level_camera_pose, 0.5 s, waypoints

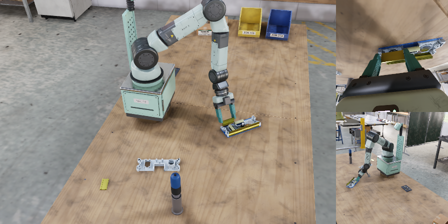R 238 1137 1275, 18 87 -45, 92 1 39, 64. Camera 1183, -3 65 76, 100 5 0
R559784569518587455592501539064

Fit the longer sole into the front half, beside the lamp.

R559785569513588454592506539054
